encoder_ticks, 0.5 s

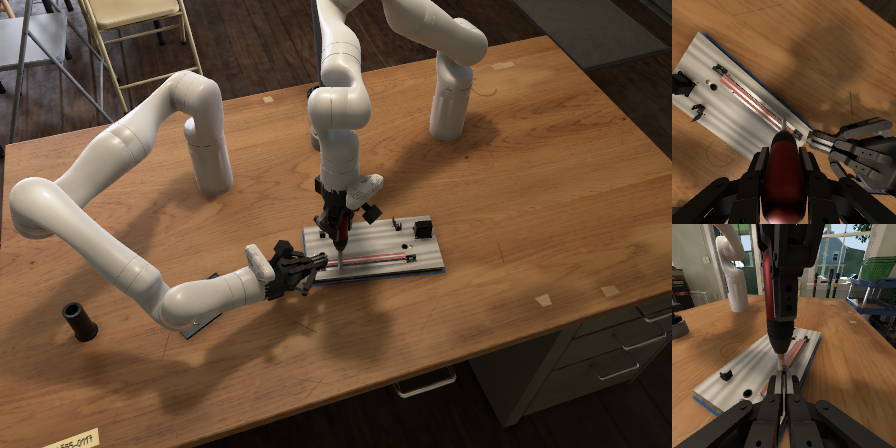R joints -50 88 -65 94 3 58 110, 452 -171 92, -25 93 -27, 97 26 0, 2. L joints 78 53 62 71 -46 80 -50, 432 -110 171, 1 1 -100, 50 -86 0, 32. Camera 1155 -357 1109, -60 20 -77, 31 95 0
1479,3053,1312,3122,2083,2703,3305,2,2936,2653,2757,2857,1530,2963,1477,32

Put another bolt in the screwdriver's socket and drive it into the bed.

1480,3054,1312,3122,2083,2702,3304,0,2934,2590,2772,2810,1582,3042,1517,0
